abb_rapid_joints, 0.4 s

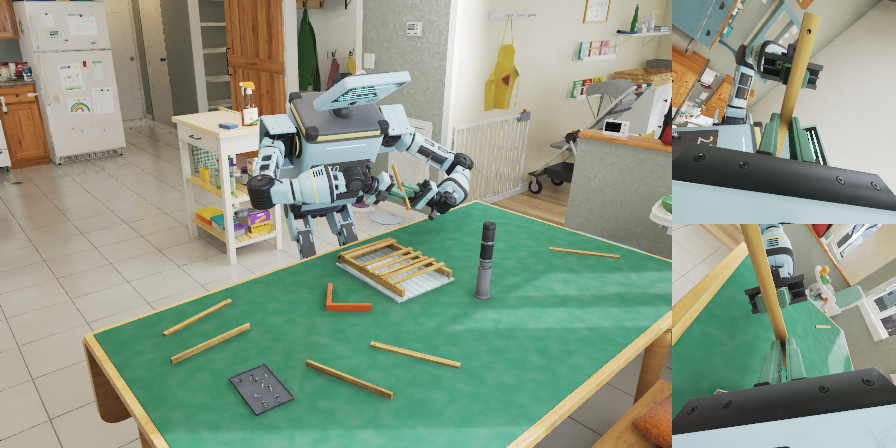R joints 102 31 -76 109 -81 37 96, 469 78 196, 1 91 -42, 51 36 78, 7. L joints 70 58 -65 112 11 51 -6, 419 113 210, -1 -91 42, 50 36 79, 15. Torso joints 359. Base. Camera 1997 -847 804, -85 37 -37, 40 91 0
T_ROB_R: MoveAbsJ [102.4,30.8,-76.1,108.8,-81.0,36.8,95.8], vmax, fine, tool0;
T_ROB_R: g_MoveTo 7.2;
T_ROB_L: MoveAbsJ [70.0,57.8,-65.2,111.9,11.4,51.3,-6.1], vmax, fine, tool0;
T_ROB_L: g_MoveTo 14.5;
Set_torso [359.3];
Set_base [0.0,0.0,0.0];

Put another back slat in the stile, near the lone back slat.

T_ROB_R: MoveAbsJ [102.3,30.8,-75.8,108.6,-80.0,37.3,94.7], vmax, fine, tool0;
T_ROB_R: g_MoveTo 25.2;
T_ROB_L: g_MoveTo 0.1;
